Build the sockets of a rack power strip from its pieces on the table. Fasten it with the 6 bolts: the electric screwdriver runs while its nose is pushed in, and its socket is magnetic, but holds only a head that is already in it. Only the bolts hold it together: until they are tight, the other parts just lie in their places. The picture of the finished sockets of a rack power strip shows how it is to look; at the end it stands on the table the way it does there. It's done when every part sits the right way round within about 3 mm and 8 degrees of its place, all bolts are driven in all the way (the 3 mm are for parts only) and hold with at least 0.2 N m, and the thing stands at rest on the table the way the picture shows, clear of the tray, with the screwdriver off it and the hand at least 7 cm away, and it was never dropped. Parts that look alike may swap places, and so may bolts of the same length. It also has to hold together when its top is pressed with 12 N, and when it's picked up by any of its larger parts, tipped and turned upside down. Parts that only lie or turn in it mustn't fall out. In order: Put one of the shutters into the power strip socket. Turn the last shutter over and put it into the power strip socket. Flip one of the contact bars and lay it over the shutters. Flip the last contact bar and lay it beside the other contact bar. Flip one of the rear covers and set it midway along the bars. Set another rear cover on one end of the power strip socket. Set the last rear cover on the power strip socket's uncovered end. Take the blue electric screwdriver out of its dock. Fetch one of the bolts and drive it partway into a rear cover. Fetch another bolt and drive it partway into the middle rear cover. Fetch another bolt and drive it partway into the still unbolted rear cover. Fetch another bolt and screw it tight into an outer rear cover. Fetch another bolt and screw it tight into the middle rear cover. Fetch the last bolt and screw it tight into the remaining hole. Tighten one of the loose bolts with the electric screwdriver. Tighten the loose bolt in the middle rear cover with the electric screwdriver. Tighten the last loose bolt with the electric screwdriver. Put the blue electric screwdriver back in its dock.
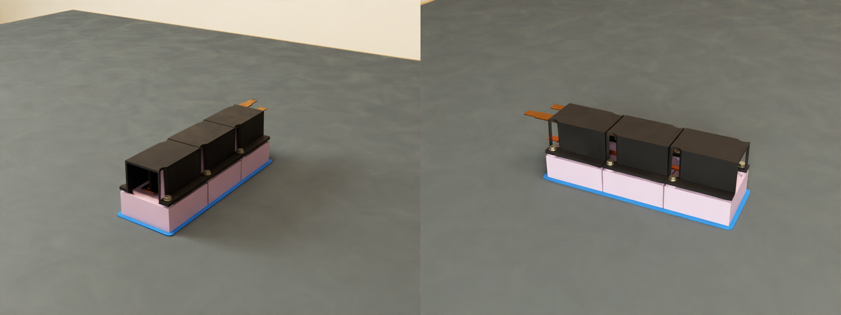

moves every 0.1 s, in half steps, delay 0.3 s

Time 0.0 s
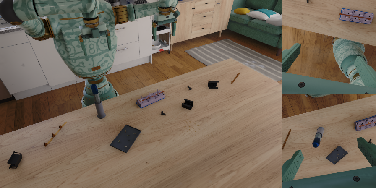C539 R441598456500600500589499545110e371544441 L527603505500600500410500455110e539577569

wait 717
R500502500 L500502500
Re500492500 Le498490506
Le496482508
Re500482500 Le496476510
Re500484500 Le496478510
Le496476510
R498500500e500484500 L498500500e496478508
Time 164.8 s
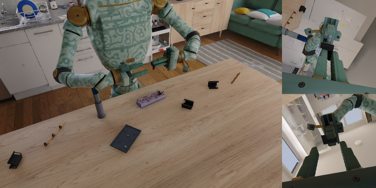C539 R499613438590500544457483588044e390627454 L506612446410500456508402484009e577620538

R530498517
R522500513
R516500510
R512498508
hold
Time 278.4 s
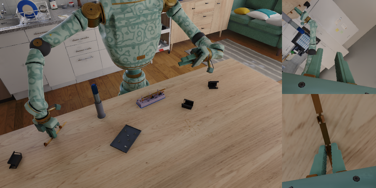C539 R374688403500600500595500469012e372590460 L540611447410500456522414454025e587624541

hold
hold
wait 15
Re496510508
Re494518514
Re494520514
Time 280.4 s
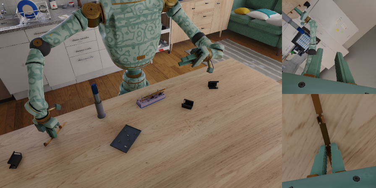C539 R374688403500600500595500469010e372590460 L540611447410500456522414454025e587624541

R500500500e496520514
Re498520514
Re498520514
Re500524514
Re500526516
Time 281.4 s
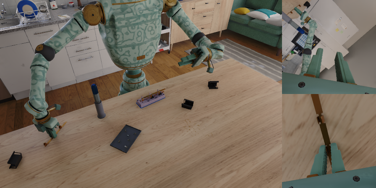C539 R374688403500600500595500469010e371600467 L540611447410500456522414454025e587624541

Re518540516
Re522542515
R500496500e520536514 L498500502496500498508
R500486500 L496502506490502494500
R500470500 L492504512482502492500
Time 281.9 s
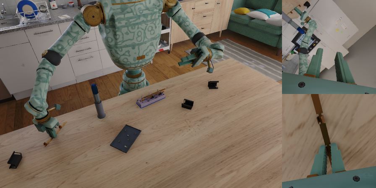C539 R374688403501600500595499469010e374610471 L540611447410500456522414454025e587624541

R500456502 L488506516474504489500
R504450510500500498500 L484508520468504487500
R511454526500500492500 L484508520466506487500
R517464544502500488500e465480539 L484508520466506485500
R523476557504500484500 L485508522464506485500
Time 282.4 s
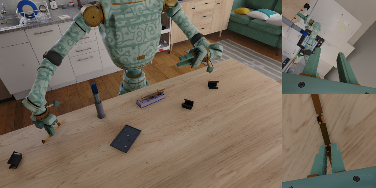C539 R374681403500600499595500469010e374613473 L538613450409500458515406468033e586626542

R527488565504502482500 L485508522464504487500
R532494567504502482500 L485512522466504487500
R532492569504502482500 L486510520466506487500
R532492569504502480500e485510564 L484508518466506487500
R530490569504502480500 L484508518466504487500
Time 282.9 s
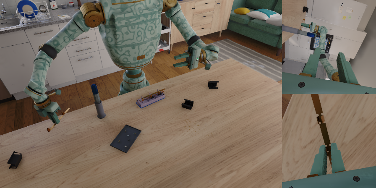C539 R380674416512599500594489468010e364607485 L534616455407499462501400501033e581630545

R530492569504502482500 L484508518466504487500
R530490569504500482500 L484508520464506487500
R532490567504500480500 L484508520464506489500
R533488565504502480500 L484508520464506489500
R537488563504502480500e509512562 L486510520466504489500
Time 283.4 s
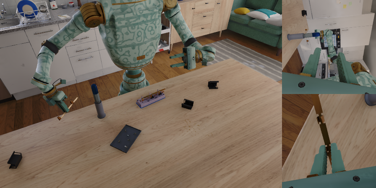C539 R388672435528596502591474466010e360609502 L530619460406499467489406533033e577634547

R543488561504502478500e519522562 L486508520464504489500
R551488559503502476500 L484508520464506489500
R553486555503502476500 L484508520464506489500
R555486549503502476500e515510546 L484508520464506491500e474516507
R559486545503502476500 L484508520464504491500
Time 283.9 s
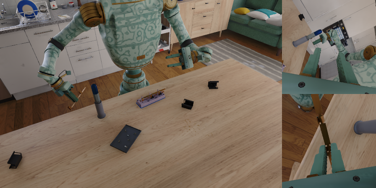C539 R398669452545589503584459464010e362612519 L527622465404499471482425563033e572637550

R561484543503502476500 L484510518466504491500
R563482541503502476500e523512535 L484510520464506491500
R565484539503502474500 L487510522464506491500
R565484537501502474500 L486508520464504493500
R565484535501502476500 L486508520464504493500
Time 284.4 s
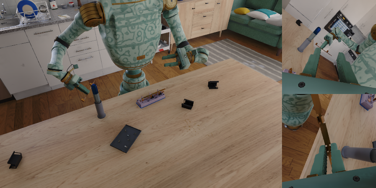C539 R414665464563577504572443461010e366614531 L523624469403499476479452585033e566641552

R567484532503502476500e529518529 L484508520464506493500
R569482530503502474500 L484508520464506493500
R569482526503502474500 L484510520462506493500
R569482522503502476500 L486508520462506493500e472508507
R570484516501502476500 L486508520464506495500
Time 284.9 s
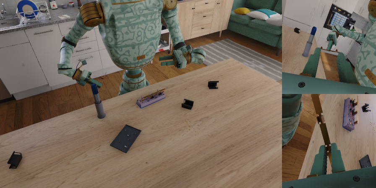C539 R432661474580560504556429458010e374618540 L519626474402498481481486597033e560643554

R570484510502502478500 L486508520464504495500
R572484506504502478500 L484510520464504495500
R572484500502502478500 L484510520464506495500
R570484494502502478500 L484508520462506495500
R570484488504502480500e546536487 L486508518462504497500
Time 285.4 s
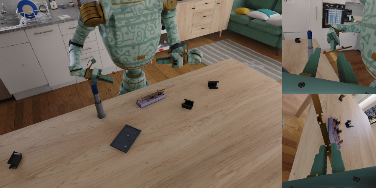C539 R451657479591541504539419455010e382624545 L515628479401498486485522597033e553646556

R570486484502502482500 L486510518464504497500
R570486484502502482500 L484510520464506497500e472504507
R570484482502502482500 L485510522462506497500
R568486482502502482500 L484510520462506497500
R568486484502502482500e558528487 L484510520464506497500
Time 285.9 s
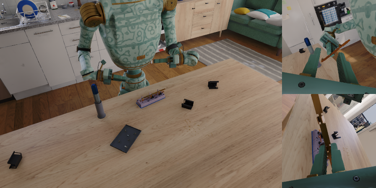C539 R471653476597523503522415453010e394633543 L511631484400498491491554584033e548647559

R568486486502502480500 L486508520464506497500
R564486489502502482500 L488508518464504497500
R550488491502502486500 L490506514472504499500
R530492493502502492500 L492504510482502498500
R514496496
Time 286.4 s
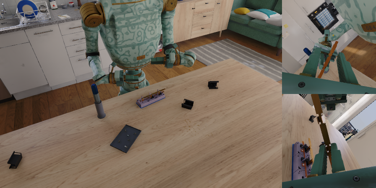C539 R489649472600505502505413451010e408641538 L507632490400498496496580560033e541648561

hold
hold
hold
hold
hold
hold
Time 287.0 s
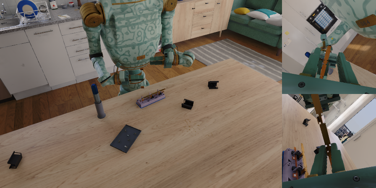C539 R495648471600500501501413450010e415643537 L506633491400499497498586550033e539648562

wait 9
L498498500500502500488
L490498502
L478500502e472500501
L466502501
L460502499
L464500499
L472500501e482498504
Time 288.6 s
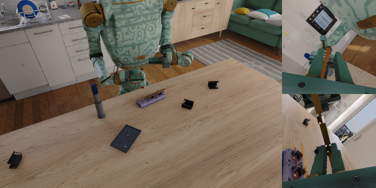C539 R495648471600500501501413450010e415643537 L502633492400499498498586551021e537648562

L480500500
L486500500e500500504
L492498500
hold
hold
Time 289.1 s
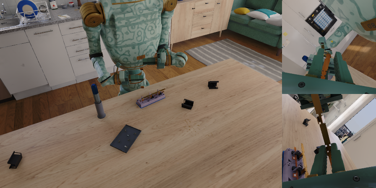C539 R495648471600500501501413450010e415643537 L494633491400499498498586551021e530648562

L500500500500500502478
hold
hold
hold
hold
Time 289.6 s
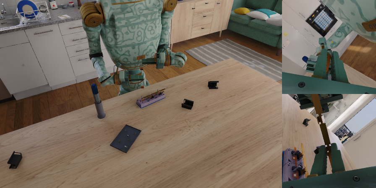C539 R495648471600500501501413450010e415643537 L494633491400498498498586551009e530648563

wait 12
R500500500500500500516
hold
hold
hold
R498498500 L508498502
R492500500 L532498501498500498500
R486500500 L546502501494504494500
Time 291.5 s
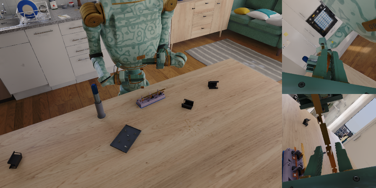C539 R495648470600500501501413450026e415643536 L494633491400498498498586551009e530648563

R482500500e492498502 L540510501488514486500
R478500498 L528516501482520480500
R476500499 L520518500478522479500e567490468
R476500499 L516518500478522479500
R478498500 L516518500479522476500e557484469
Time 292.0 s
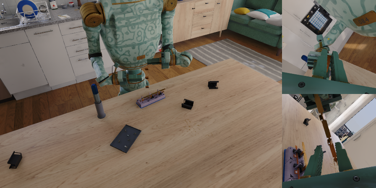C539 R492648470600500501501413450026e413642537 L502635492400506505507589545009e540648561

R478498500 L516518500477522477500e557482469
R478500500 L516518500478522479500e555480469
R480500500 L514518498480522478500e549478469
R486500500 L516518498480522478500
R490500500 L518518498478520479500e539478473
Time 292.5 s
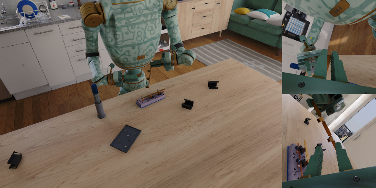C539 R486648470600500501501413450026e408641537 L506640492407529521533592521009e556644552

L518516498477520477500
L518516498477522477500e537472471
L518518496478522479500
L518518496480522478500
L518518496480522478500e521480476
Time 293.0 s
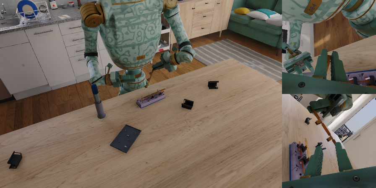C539 R483648470600500501501413450026e406640537 L510644491421552531554584495009e568638544

L518516494477522477500e527476477
L518516494477522477500
L518514496478522479500e518480482
L520516494478522479500
L520516494480522478500
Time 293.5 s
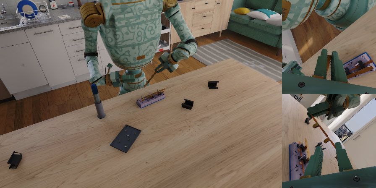C539 R483648470600500501501413450026e406640537 L514650490441574533566568466009e574632537

L520514494480522478500e512484488
L520514494478522479500e516482490
L520514492478522479500
L520514492477520477500e510486492
L518512492477520477500
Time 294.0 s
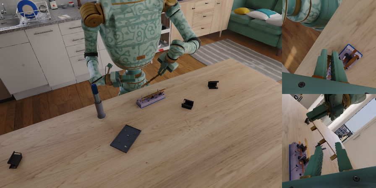C539 R483648470600500501501413450026e406640537 L519654489464590526567544441009e578628533

L518512492480522478500e506492496
L518512492480522478500e510490496
L518520492480520480500
L514536494484516484500
L508546496488512488500
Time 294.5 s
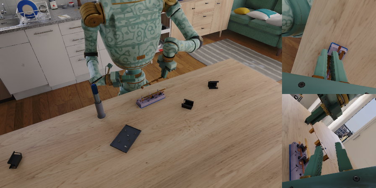C539 R483648470600500501501413450026e406640537 L524659487488599512560517422009e580625532

L504540498
L502526500
L502512502
hold
hold
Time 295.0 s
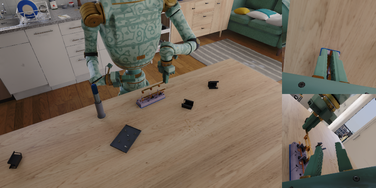C539 R483648470600500501501413450026e406640537 L527669486500600502552502414009e577630536

hold
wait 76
L498504498
L498510496
L498518496
L498524498
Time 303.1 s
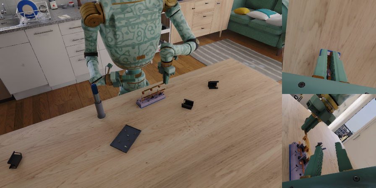C539 R483648470600500501501413450026e406640537 L527670486500600501552501414009e576631538

L498524498
L498518498
L498510498
L498506500
hold
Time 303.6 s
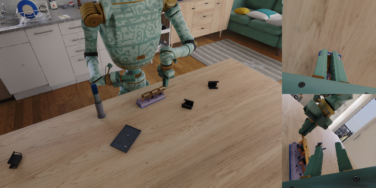C539 R483648470600500501501413450026e406640537 L527675485499600502552502414009e574633539

L498500500
hold
hold
hold
hold
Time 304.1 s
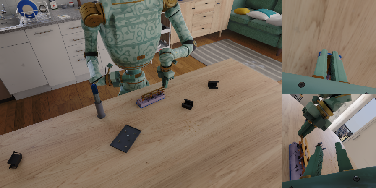C539 R483648470600500501501413450026e406640537 L526676485499600501552501414009e573634540

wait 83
L500500502
hold
L502498502
L502498502
hold
hold
hold
hold
hold
hold
hold
hold
hold
hold
hold
hold
hold
hold
hold
hold
hold
hold
hold
hold
hold
hold
hold
hold
hold
hold
hold
hold
L500500500500500500515
L500500500500500500507
hold
hold
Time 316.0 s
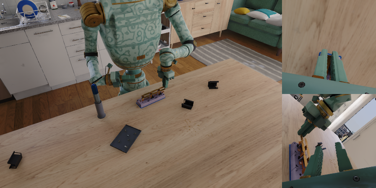C539 R483648470600500501501413450026e406640537 L527676485499600501552501414009e573634540

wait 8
L498496500
L500488500
L500476500
L500456500
L500446500e519476472
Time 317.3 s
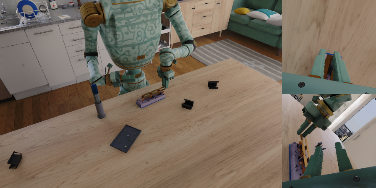C539 R483648470600500501501413450026e406640537 L527676485499600501552502414016e573634540

L500454500
L500468500
L500484500
hold
hold
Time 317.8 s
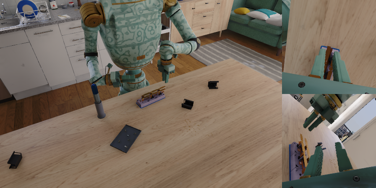C539 R483648470600500501501413450026e406640537 L527665485500600501552501414016e577629535

hold
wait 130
L502498498500496500540
L506500492500488500540
L512500488500476500540
L516500484500468500528
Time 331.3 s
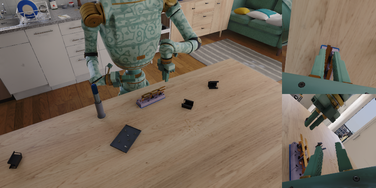C539 R483648470600500501501413450026e406640537 L527664485499600502552502415018e578627533

L520500480500464500500e500498498
L518498480500462500500
L518498480500460498500
L519498478498462498500
L519498478498462500500
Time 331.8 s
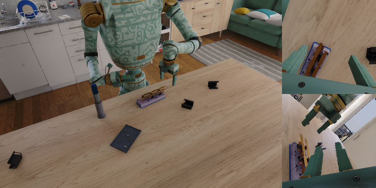C539 R483648470600500501501413450026e406640537 L531664481499600502572502431084e579626533

L520500480500462500500
L520500480500462500500
L520500480500462500500e498498496
L520500480500462500500
L518500480498462500500
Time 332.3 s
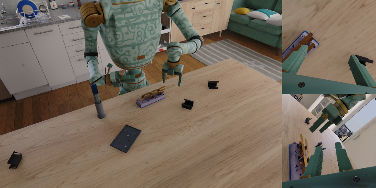C539 R483648470600500501501413450026e406640537 L536664474499600501592501462084e580624531

L519498478498462500500
L520500480500462500500
L520500480500462500500
L520500480500464498500
L520500480500462498500
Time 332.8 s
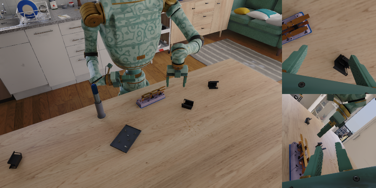C539 R483648470600500501501413450026e406640537 L542664468498600501600502497084e581623529

L518500480498462500500e496500492
L517498478498462500500
L517500478500462500500
L517500478500462500500
L518500480500462500500
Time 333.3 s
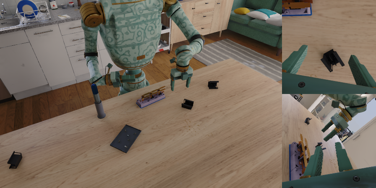C539 R483648470600500501501413450026e406640537 L547664462499600500596501529084e581621527

L520498480498462498500
L520498480498462498500
L520498480500462500500
L517500478500462500500
L517506478500464500500
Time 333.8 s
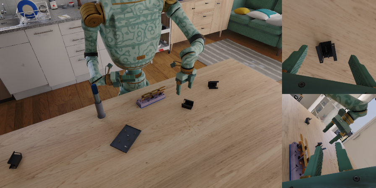C539 R483648470600500501501413450026e406640537 L553664455499600500577501564084e580619524

L518514480498464500500e486506492
L514524486498472500500
L504530494
L500524498
L498512500
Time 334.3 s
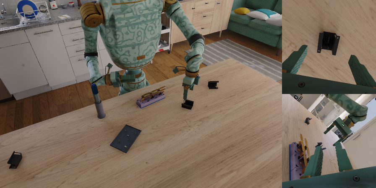C539 R483648470600500501501413450026e406640537 L558667449499600500550501586084e578618521

L500502500500500500500
hold
hold
hold
hold
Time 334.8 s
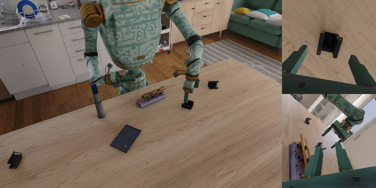C539 R483648470600500501501413450026e406640537 L559671449499600500548501588084e576620521

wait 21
L500502502500500500484
L500512502
L500524500
L498538500
L500546500498500498500
L500540502
L500528502
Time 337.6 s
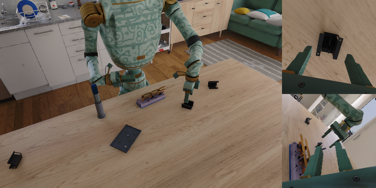C539 R483648470600500501501413450026e406640537 L559674449499600500548501588068e576621521

L500516500
L498508500
L500502500
hold
L500500500
